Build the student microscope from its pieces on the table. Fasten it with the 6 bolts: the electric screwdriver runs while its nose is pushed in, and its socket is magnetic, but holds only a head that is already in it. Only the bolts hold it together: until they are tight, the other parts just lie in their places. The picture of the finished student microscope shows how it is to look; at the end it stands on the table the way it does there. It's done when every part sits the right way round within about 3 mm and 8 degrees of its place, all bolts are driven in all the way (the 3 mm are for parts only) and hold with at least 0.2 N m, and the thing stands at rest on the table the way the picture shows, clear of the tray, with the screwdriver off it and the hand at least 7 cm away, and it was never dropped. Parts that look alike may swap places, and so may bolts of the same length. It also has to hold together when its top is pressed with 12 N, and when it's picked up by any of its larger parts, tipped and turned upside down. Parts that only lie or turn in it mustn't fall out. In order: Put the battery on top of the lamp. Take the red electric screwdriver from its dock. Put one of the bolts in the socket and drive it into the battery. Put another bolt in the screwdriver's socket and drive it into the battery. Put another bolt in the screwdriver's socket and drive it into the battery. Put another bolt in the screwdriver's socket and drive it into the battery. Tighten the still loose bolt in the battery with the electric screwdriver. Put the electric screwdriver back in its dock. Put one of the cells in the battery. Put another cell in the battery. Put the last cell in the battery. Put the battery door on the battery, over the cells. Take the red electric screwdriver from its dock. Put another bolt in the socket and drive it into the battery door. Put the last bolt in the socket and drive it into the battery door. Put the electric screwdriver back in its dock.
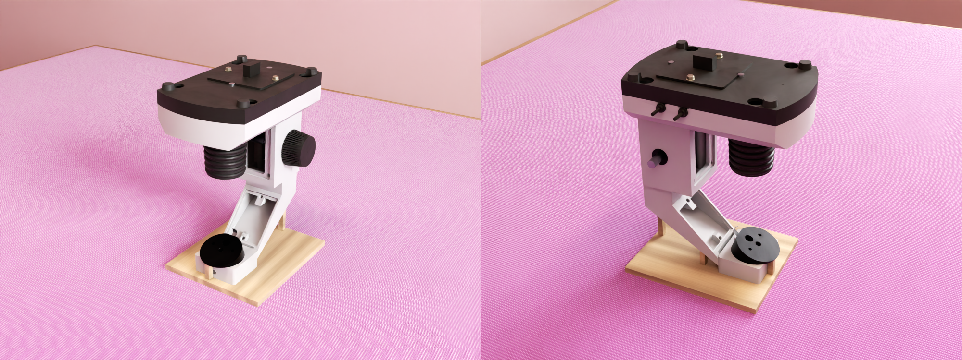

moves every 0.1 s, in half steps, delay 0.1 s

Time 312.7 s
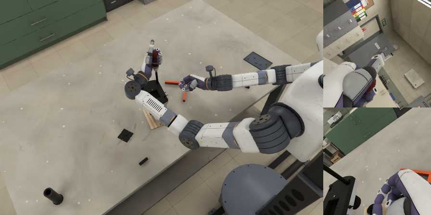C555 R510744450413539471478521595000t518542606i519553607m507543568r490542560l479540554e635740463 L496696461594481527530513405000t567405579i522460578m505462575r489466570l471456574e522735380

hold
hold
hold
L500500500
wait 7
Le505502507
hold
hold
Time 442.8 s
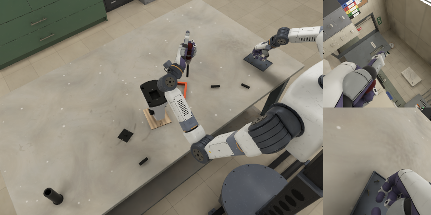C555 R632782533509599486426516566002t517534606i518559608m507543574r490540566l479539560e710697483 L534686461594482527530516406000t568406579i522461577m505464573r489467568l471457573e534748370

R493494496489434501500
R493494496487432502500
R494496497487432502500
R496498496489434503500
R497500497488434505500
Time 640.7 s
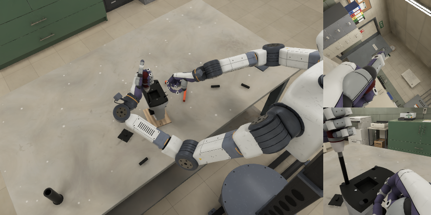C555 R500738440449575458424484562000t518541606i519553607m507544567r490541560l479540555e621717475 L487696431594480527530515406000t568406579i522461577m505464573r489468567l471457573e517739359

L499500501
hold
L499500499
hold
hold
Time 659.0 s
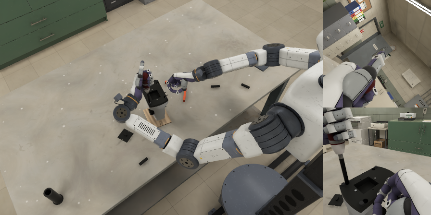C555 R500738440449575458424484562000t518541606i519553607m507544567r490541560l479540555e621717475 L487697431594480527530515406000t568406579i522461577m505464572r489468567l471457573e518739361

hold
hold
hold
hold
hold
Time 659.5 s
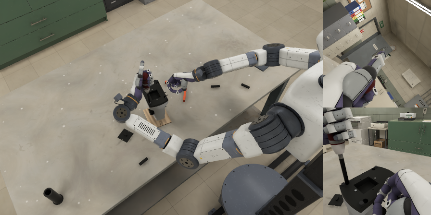C555 R500738440449575458424484562000t518541606i519553607m507544567r490541560l479540555e621717475 L487697431594480527530515406000t568406579i522461577m505464572r489468567l471457573e518739361

hold
hold
hold
hold
hold
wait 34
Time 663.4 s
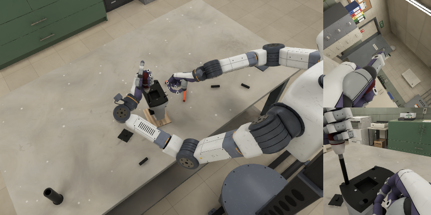C555 R500738440449575458424484562000t518541606i519553607m507544567r490541560l479540555e621717475 L487697431594480527530515406000t568406579i522461577m505464572r489468567l471457573e517739361

hold
hold
hold
hold
hold
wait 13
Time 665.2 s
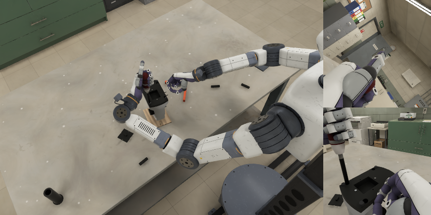C555 R500738440449575458424484562000t518541606i519553607m507544567r490541560l479540555e621717475 L487697431594480527530515406000t568406579i522461577m505464572r489468567l471457573e518739361

hold
hold
hold
hold
hold
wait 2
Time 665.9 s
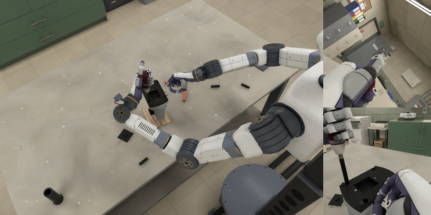C555 R500738440449575458424484562000t518541606i519553607m507544567r490541560l479540555e621717475 L487697431594480527530515406000t568406579i522461577m505464572r489468567l471457573e517739361

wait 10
L500502500
L501504501
L501508501
L501510501
hold
L500508500
hold
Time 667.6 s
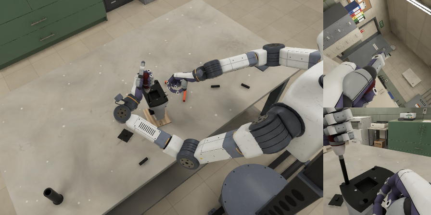C555 R500738440449575458424484562000t518541606i519553607m507544567r490541560l479540555e621717475 L487698431594481527530515406000t568406579i522461577m505464572r489468567l471457573e518739360

hold
hold
hold
L497508503
hold
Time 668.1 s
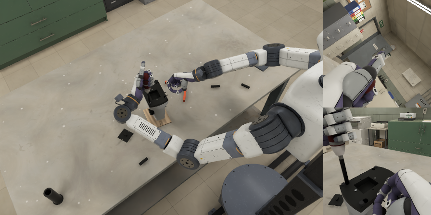C555 R500738440449575458424484562000t518541606i519553607m507544567r490541560l479540555e621717475 L487698431595481527530515406000t568406579i522461577m505464572r489468567l471457573e518739360

hold
hold
L497508500
hold
hold
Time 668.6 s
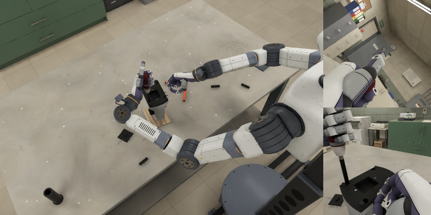C555 R500738440449575458424484562000t518541606i519553607m507544567r490541560l479540555e621717475 L487698431595481527530515406000t568406579i522461577m505464572r489468567l471457573e518739360

L497508503
hold
hold
hold
hold
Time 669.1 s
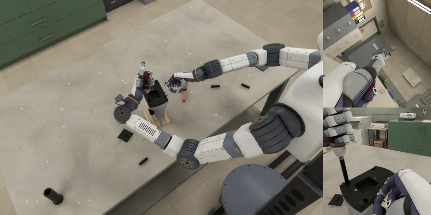C555 R500738440449575458424484562000t518541606i519553607m507544567r490541560l479540555e621717475 L487698432595481527530515406000t568406579i522461577m505464572r489468567l471457573e518739360

hold
hold
hold
hold
hold
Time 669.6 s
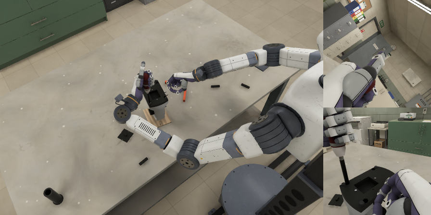C555 R500738440449575458424484562000t518541606i519553607m507544567r490541560l479540555e621717475 L487698432594481527530515406000t568406579i522461577m505464572r489468567l471457573e518739360

hold
hold
hold
hold
hold
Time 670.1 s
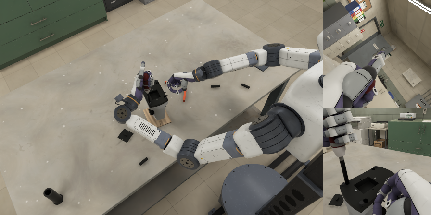C555 R500738440449575458424484562000t518541606i519553607m507544567r490541560l479540555e621717475 L487698432594481527530515406000t568406579i522461577m505464572r489468567l471457573e518739360

L499506501
hold
hold
hold
L499508501
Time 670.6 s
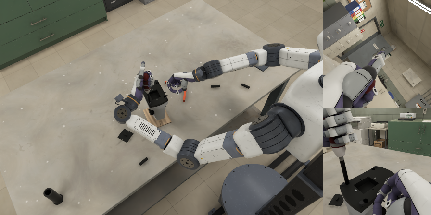C555 R500738440449575458424484562000t518541606i519553607m507544567r490541560l479540555e621717475 L487698432594481527530515406000t568406579i522461577m505464572r489468567l471457573e518739360

hold
hold
Lm500499493
hold
hold
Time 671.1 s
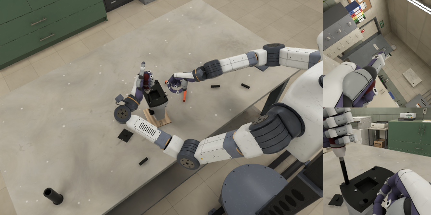C555 R500738440449575458424484562000t518541606i519553607m507544567r490541560l479540555e621717475 L487699432594481527530515406000t568406579i522461577m505464572r489468567l471457573e518739360

L499508501
hold
hold
hold
hold
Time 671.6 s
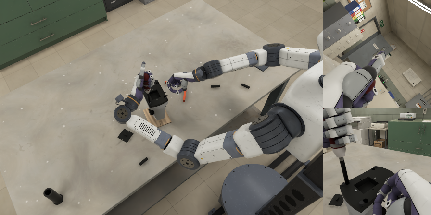C555 R500738440449575458424484562000t518541606i519553607m507544567r490541560l479540555e621717475 L488699432595482527530515406000t568406579i522461577m505464572r489468567l471457573e518739360

hold
hold
hold
hold
hold
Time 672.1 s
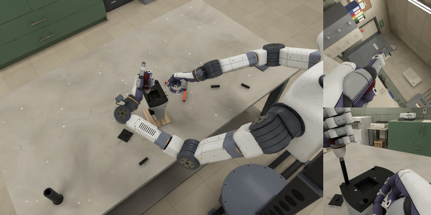C555 R500738440449575458424484562000t518541606i519553607m507544567r490541560l479540555e621717475 L488699432595482527530515406000t568406579i522461577m505464572r489468567l471457573e518739360

hold
hold
hold
hold
hold
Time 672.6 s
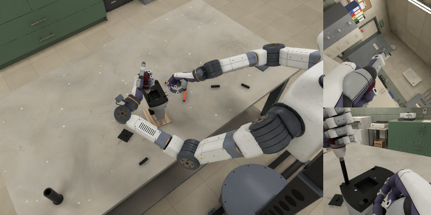C555 R500738440449575458424484562000t518541606i519553607m507544567r490541560l479540555e621717475 L488699432595482527530515406000t568406579i522461577m505464572r489468567l471457573e518739360

hold
hold
hold
hold
hold
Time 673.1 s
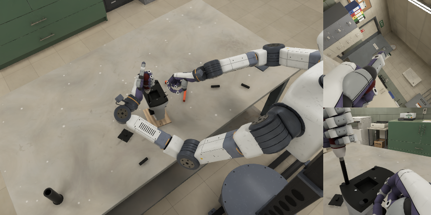C555 R500738440449575458424484562000t518541606i519553607m507544567r490541560l479540555e621717475 L488699432595482527530515406000t568406579i522461577m505464572r489468567l471457573e518739360

hold
L496504502
L497500500
L497496500
L499492501
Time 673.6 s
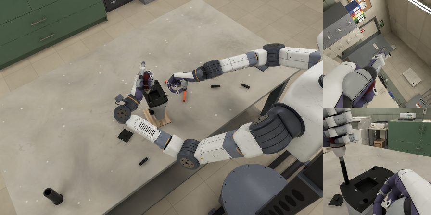C555 R500738440449575458424484562000t518541606i519553607m507544567r490541560l479540555e621717475 L487698431595481527530515406000t568406579i522461577m505464572r489468567l471457573e518739360

L499488501
L500482500
L500472497
L500470497
L499470499
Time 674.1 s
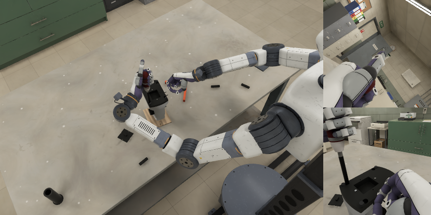C555 R500738440449575458424484562000t518541606i519553607m507544567r490541560l479540555e621717475 L487694431594480527530515406000t568406579i522461577m505464572r489468567l471457573e517738361

L499472501
L500480503
L501488501
hold
hold
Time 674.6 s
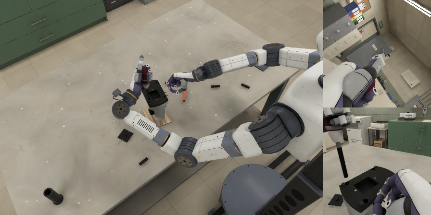C555 R500738440449575458424484562000t518541606i519553607m507544567r490541560l479540555e621717475 L487690432594480527530515406000t568406579i522461577m505464572r489468567l471457573e516737361

hold
hold
hold
L501500499
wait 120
Rt500503499i500498499m500500501r500500501
R503498497507498493500t502509495i502492495e490478508 L506492503504500504500
R505496494515492486500t502516490i503486490m500500499r500500499l500500499 L512486505515502508500
R523490486526486477500t503520486i504482487m500500498r500501498l500500498 L529480515528504514500
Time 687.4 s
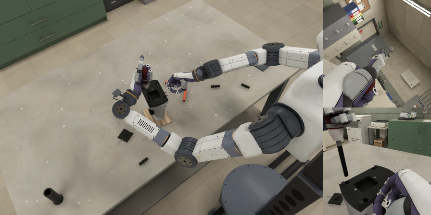C555 R501738439453579460422484560000t518542606i519552607m507544568r490541561l478540555e619714476 L488689432595481526529519406000t568406579i522461577m505464572r489468567l471457573e516737363

R548490476532480470500t503519487i504483488m500500497r500500497l500501498 L548482527538508521500
R581488470536478466500t503518487m500500497r500501497l500501498 L573484542541508523500
R602490471534478466500i504483488m500500497l500501498e510438533 L590488546539508522500
R612494477530478470500r499501498l500501498 L600494550532506518500
R613498486524480473500t503519486i504482487m500501499 L600496550525504514500e547522529
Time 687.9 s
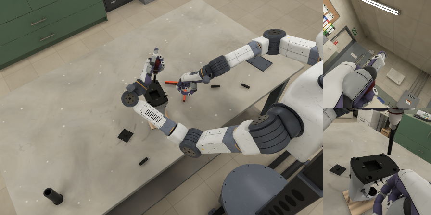C555 R520737434480595478410491543000t517543606i519552607m507544564r490542557l478542551e620701483 L505686440598490516519550416000t568406579i522461577m505464572r489468567l471457573e525740375

R614502495519482476500t503515489i503486490m500500501r500500501l500499501 L599498554518502510500e537522509
R615504504516484479500t501505496i501496497m500500506r500499504l500499503 L595500556510502507500e522518490
R615506515513484482500t500496500i499504500r500498508l501498505 L591502560501500501500e513516485
R615510525512484484500t500495500i499505500m499500506r500499505 L582502561491498495500e509512481
R612516537511486485500i499505501 L564500555474494487500
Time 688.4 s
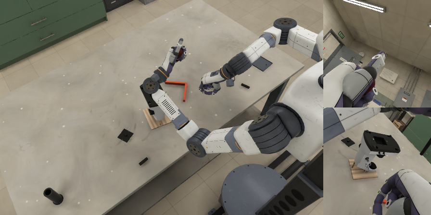C555 R548738436498599490404501529000t518540606i519554607m507544569r490541563l478540555e634694491 L527687454599492514516556419000t568406579i522461577m505465572r489468567l471457573e530744375

R607520545508486488500r500500502l500500502 L540500542459492479500r500498495
R602522554505486488500m500500502r500499503e608486530 L518498525452490476500
R597524560505488488500t500499500m500500502r500500502l500500502 L503498511453490477500
R591524566505488491500m500500502r500500502l500500502 L500496503462492482500
R589526572504488493500t500499500i500501500m500500502 L499498499474494487500
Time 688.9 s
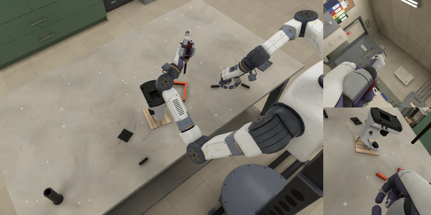C555 R572743449507600496402508519000t518537606i518557608m506544573r490540565l478540558e660692498 L532686461595482525528522407000t568406579i522461577m505465572r489468567l471457573e528746366

R583528575503488494500 L501498499485496492500
R582532579503490494500t500499500l501499501e620484492
R578534581501490496500
R574534585500490497500
R570534590500490497500
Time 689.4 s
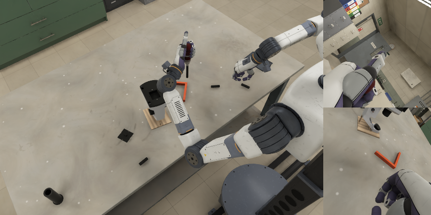C555 R592751468511599498401511510000t517536606i518558608m506543574r490540566l479539560e688689495 L532686461594480528531514406000t568406579i522461577m505465572r489468567l471457573e527746364

R567538593501490499500
R563538597500490500500e569486474 L500500500
R559538599500490500500t500499500i500501500 Le497496497
R557538598499490501500
R556538593499490501500
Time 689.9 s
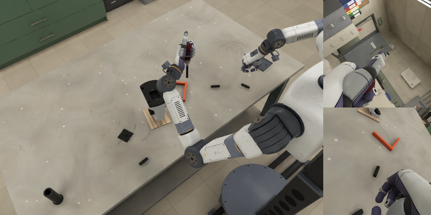C555 R607760491512599498401512502001t517536606i519559608m506544574r490540566l479539560e704686489 L532686461594480528531515406000t568406579i522461577m505465572r489468567l471457573e527746364

R555540595499490501500
R552540601497490503500
R546542604497490503500
R542542605497490506500
R538542604496490507500
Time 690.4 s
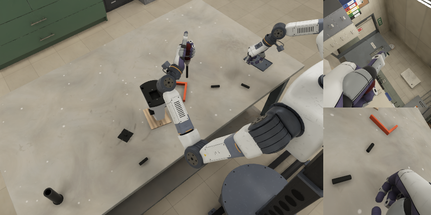C555 R619769515509600496401509494001t517535606i519559608m506544574r490540566l479539560e706689487 L532686461594480528531515406000t568406579i522461577m505465572r489468567l471457573e527746364

R537544603496490507500
R535546604495488509500
R537546603495488509500
R532542590493488510500
R524538578495490512500
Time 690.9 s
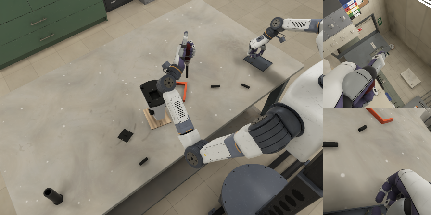C555 R627780539502600491401501485001t517535606i519559608m506544574r490540566l479539560e694699491 L532686461594480528531515406000t568406579i522461577m505465572r489468567l471457573e527746364

R518534564495490512500
R514532550
R512526535
R508516518
hold
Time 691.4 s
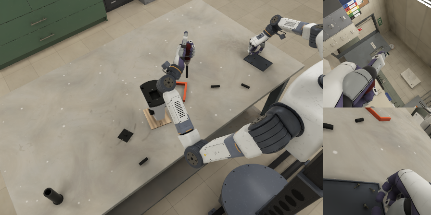C555 R630787549497599489402495481001t517535606i519559608m506544574r490540566l479539560e676708492 L532686461594480527531515406000t568406579i522461577m505465572r489468567l471457573e527746364

R501500501500500500500
hold
hold
hold
hold
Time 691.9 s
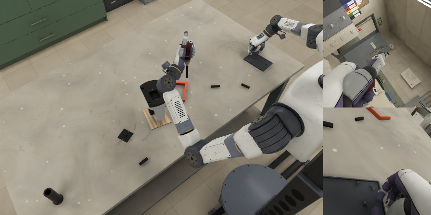C555 R630787549497599489402495480001t517535606i519559608m506544574r490540566l479539560e675708493 L532686461594480527531515406000t568406579i522461577m505465572r489468567l471457573e527746364

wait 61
R500500500500502500500
R501502496500508500500
R500506492500516500500e547490496
R502512486500526500500
R501516484500530500500
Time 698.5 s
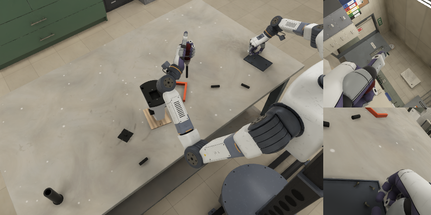C555 R630788548496599489401495490001t517535606i519559608m506544574r490540566l479539560e682707492 L532686461594480527531515406000t568406579i522461577m505465572r489468567l471457573e527746364

R502516486500526500500
R501514490501520501500
R500514494
R500514497
R499512501
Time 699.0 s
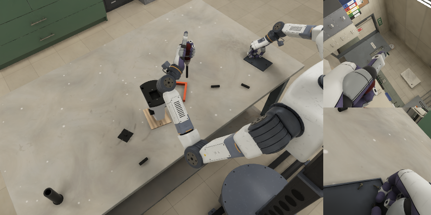C555 R630792546494599490400495504001t517535606i519559608m506544574r490540566l479539560e690707490 L532686461594480527531515406000t568406579i522461577m505465572r489468567l471457573e527746364

R499510501
hold
Rt500499501
Ri500499500
R501504499t500502500i500497499m500500499r500500499l500500499
Rt501505499i501495498m500500497r500500497l500500497
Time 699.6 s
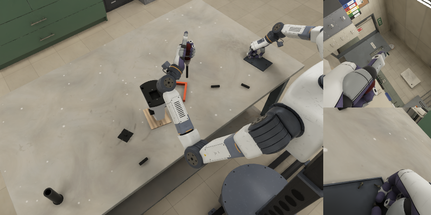C555 R630792546494599490400495504000t518535606i519558608m506544574r490540566l479539559e689708490 L532686461594480527531515406000t568406579i522461577m505465572r489468567l471457573e527746364

hold
R500500500t500503499m500500497r500500497l501500497
Rt500502499i500498499m500500497r500500497l501501497
Rm500500497r500500497
Rt500502500i500498500m500500497r500500497l500500498
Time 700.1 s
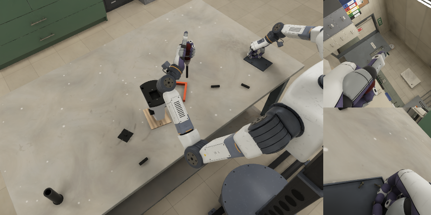C555 R630793546494599490400495504000t518540604i519554606m506544569r490540561l479540555e689708490 L532686461594480527531515406000t568406579i522461577m505465572r489468567l471457573e527746364

Rm500500497r500500497l500500498
Rt500501500m500500497l500500498
Rt500498501i500502501m500501498r500501499l500501499
Rm500500502r500501501l500500502
Rm500500505r500501503l500500504
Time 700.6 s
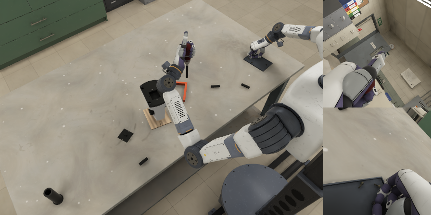C555 R630792546494599490400495504000t518539605i519555607m506544566r490541559l479540553e689708490 L532686461594480527531515406000t568406579i522461577m505465572r489468567l471457573e527746364

Rt499498501i499502500m500499508r500499507l500499506
Rt499497501i499502500m500500506r500499505
R500502500m500499503r500500504
R500504500t500504501i501496500m500500502l500500501
Rt500504501l500500501
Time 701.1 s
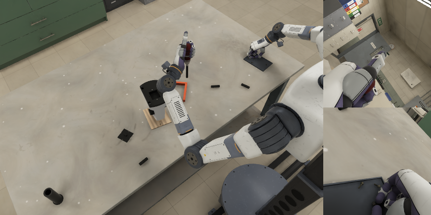C555 R630792546494599490400495504000t517538606i519557608m506543574r490540566l479539559e689708490 L532686461594480527531515406000t568406579i522461577m505465572r489468567l471457573e527746364

Ri500495500m500501501
Rt500499500i499500500
Rt500501499i500498499m500500499r500500499l500500499
R500506500t501503497i501496497m500500497r500500497l500500497
Rl501500497
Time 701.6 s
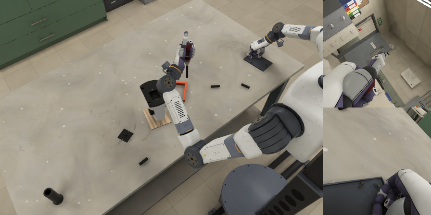C555 R630792546494599490400495504000t517540605i519554607m506543573r490541565l479539559e689708490 L532686461594480527531515406000t568406579i522461577m505465572r489468567l471457573e527746364

Rm500500497r500500497
Rt500503499m500500497r500500497l501501498
Rm500500497l500500498
Rm500500497r500500497l500500498
Rt500502500i500497499m500500497r500500497l500500498
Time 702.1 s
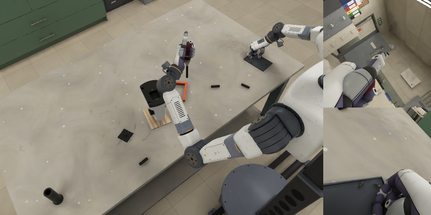C555 R630793546494599490400495504000t518540605i519554607m507544568r490541561l479539555e689708490 L532686460594480527531515406000t568406579i522461577m505465572r489468567l471457573e527746364

Rm500500497l500501498
R501500499r499501498
R501498499m500501499l500501499
R500496500
R500492500r500501500
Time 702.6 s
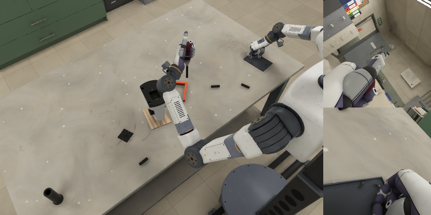C555 R630792546494599490400495504000t517540606i519553608m507544565r490541558l479541553e689708490 L532686461594480527531515406000t568406579i522461577m505465572r489468567l471457573e527746364

Rt501503499
Ri501497498
Rt500504498i501496498m500500499r500501499
Rm500500498l500501499
Rr500501498
